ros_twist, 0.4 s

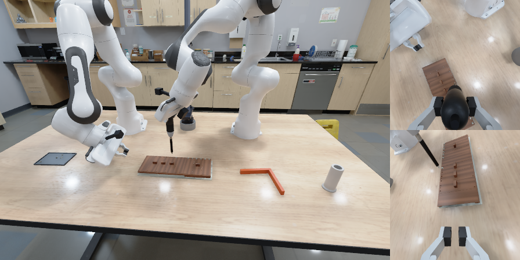R 421 -222 85, -18 75 -64, 95 -3 -30, 10. L 358 -27 227, -23 -48 -85, -90 43 0, 33. Camera 1050 144 532, -88 -8 -46, -9 100 -1

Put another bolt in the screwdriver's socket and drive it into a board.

right_twist: {linear: {x: 0.057, y: -0.224, z: -0.019}, angular: {x: -0.68, y: 0.23, z: -0.21}}
right_gripper: {position: 0.010}
left_twist: {linear: {x: -0.001, y: -0.001, z: -0.022}, angular: {x: 0.00, y: -0.01, z: 0.02}}
left_gripper: {position: 0.001}
